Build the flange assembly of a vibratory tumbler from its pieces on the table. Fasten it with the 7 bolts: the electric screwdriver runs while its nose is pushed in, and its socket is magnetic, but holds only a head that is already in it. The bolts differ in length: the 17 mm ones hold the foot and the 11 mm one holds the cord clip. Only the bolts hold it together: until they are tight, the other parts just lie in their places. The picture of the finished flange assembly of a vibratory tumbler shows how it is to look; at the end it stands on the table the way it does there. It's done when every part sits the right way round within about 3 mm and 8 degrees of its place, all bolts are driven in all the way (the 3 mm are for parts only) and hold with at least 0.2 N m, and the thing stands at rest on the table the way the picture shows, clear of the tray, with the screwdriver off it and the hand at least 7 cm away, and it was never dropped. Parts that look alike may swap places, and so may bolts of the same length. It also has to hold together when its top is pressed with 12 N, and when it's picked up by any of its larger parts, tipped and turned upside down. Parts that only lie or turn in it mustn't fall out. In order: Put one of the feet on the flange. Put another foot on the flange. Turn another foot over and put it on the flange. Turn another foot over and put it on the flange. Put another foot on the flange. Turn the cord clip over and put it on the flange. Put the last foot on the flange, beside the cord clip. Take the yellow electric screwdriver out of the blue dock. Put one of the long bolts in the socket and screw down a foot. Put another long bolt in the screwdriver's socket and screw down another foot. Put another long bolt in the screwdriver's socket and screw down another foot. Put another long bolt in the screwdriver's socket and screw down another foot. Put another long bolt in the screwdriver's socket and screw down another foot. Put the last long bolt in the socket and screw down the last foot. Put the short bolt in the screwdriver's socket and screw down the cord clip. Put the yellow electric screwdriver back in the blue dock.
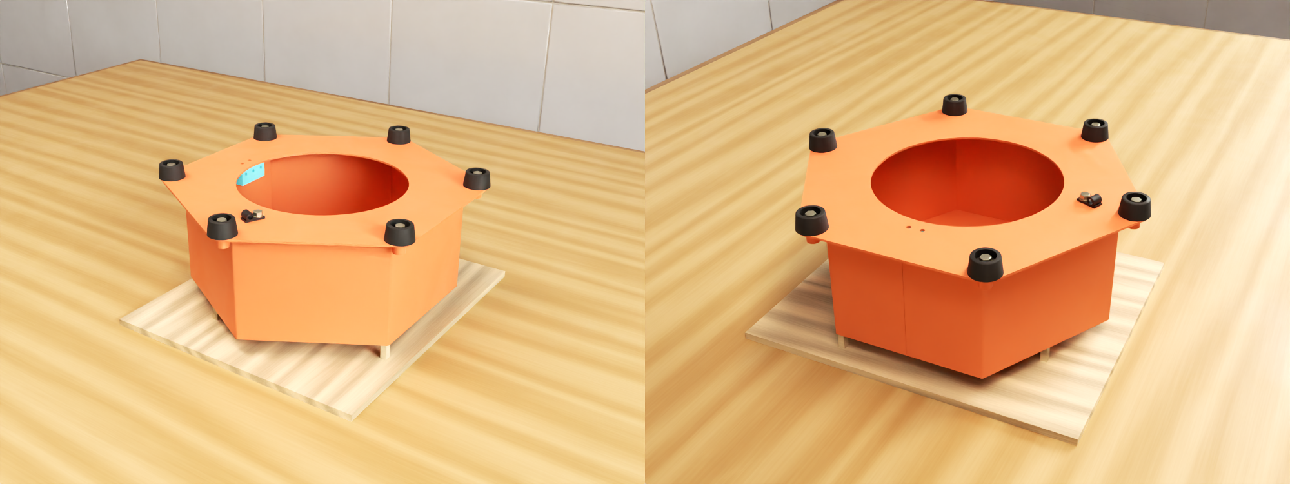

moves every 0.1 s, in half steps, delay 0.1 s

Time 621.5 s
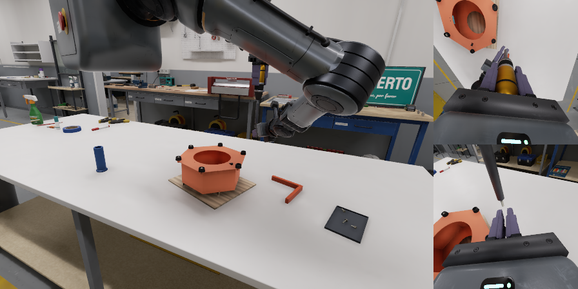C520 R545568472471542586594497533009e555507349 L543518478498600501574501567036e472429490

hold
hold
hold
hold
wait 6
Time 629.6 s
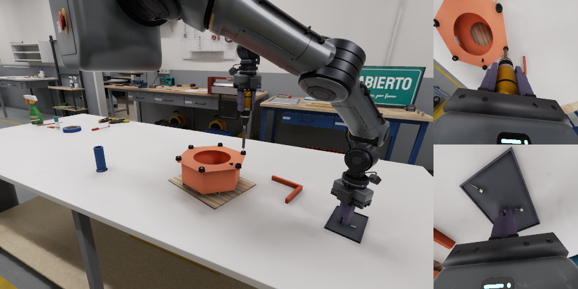C520 R602612397494600497554501416003e558504365 L530542469499600502591500542036e472435496

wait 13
R500498500
R500484500 L503498500
R502472499
R503470497 L503500497
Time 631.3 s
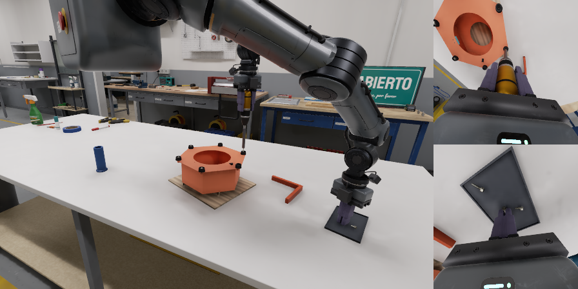C520 R602611398494600497554501416003e558503364 L530542469499600502591500542036e473435496

R500476500 L502502499
R498488501 L500504500
L501504502
hold
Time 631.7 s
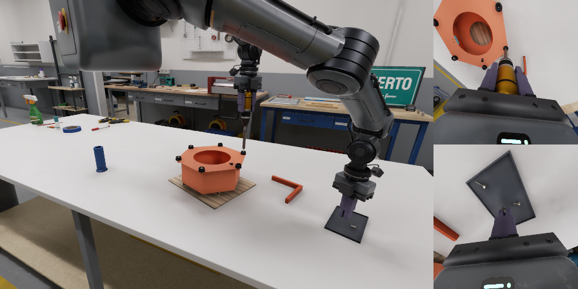C520 R602606397494600497554501416003e559500360 L530542468499600502591500542036e473436496

R500500500
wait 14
L500500500
L500494500
L500494500
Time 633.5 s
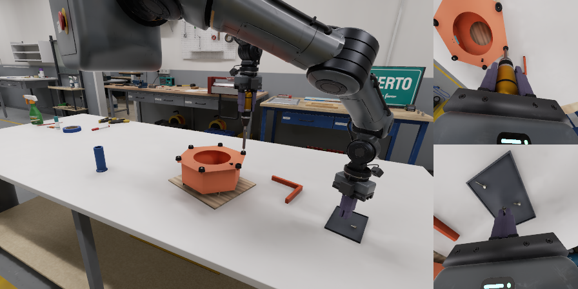C520 R602606397494600497554501416003e559500360 L530542468499600502591501542036e473436496

L500494500
hold
hold
L500498500
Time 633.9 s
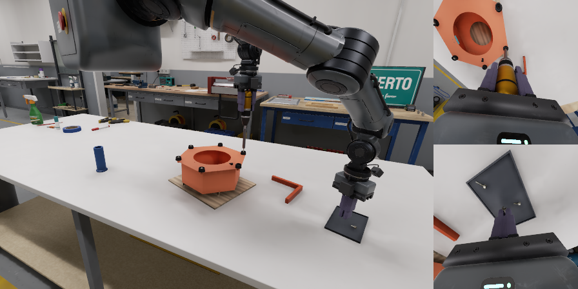C520 R602606397494600497554501416003e559500360 L530542468499600502591500542036e473436496

L500500500
L500504500
L501504502
L501502502
hold
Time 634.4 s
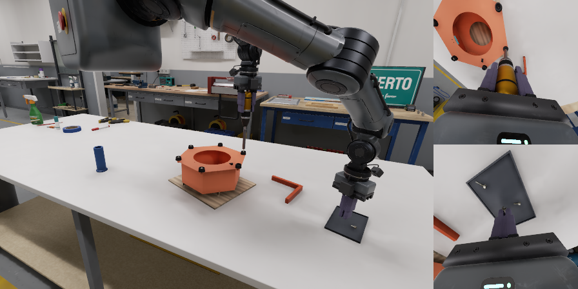C520 R602606397494600497554501416003e559500360 L530543468499600502591500542036e473436496

hold
L500498500
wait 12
L500502500
L502504499
L499506498
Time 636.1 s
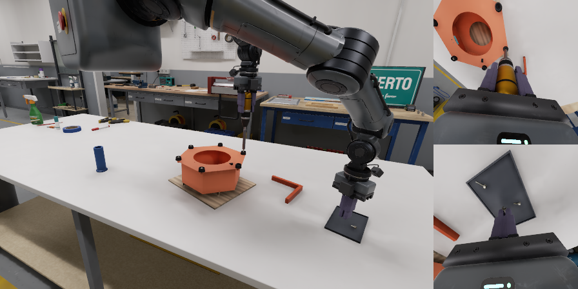C520 R602606397494600497554501416003e559500360 L530543468499600502591500542036e473437496

L499506498
L500504500
L500502500
hold
